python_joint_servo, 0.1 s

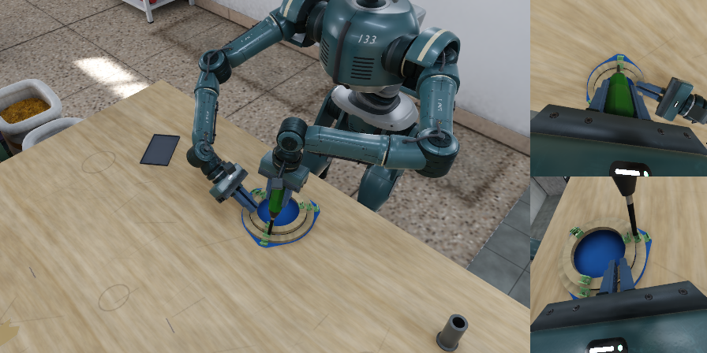R joints 71 22 -95 62 -46 57 -87, 511 6 809, -20 74 -64, 97 25 0, 7. L joints 86 33 -85 93 -97 84 -105, 516 109 929, 13 -11 -99, 25 -96 14, 34. Torso joints 363. Base. Camera 1042 619 1759, -48 -51 -72, -70 71 -3
right.servo_j([1.241, 0.379, -1.653, 1.075, -0.812, 0.999, -1.526])
right.gripper.move(0.007)
left.servo_j([1.496, 0.576, -1.483, 1.622, -1.687, 1.460, -1.831])
left.gripper.move(0.034)
torso.move(0.363)
base.move(0.000, 0.000, 0.000)

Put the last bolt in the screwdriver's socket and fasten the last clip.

right.servo_j([1.241, 0.379, -1.653, 1.076, -0.812, 0.998, -1.526])
right.gripper.move(0.008)
left.servo_j([1.513, 0.503, -1.493, 1.521, -1.658, 1.514, -1.860])
left.gripper.move(0.000)
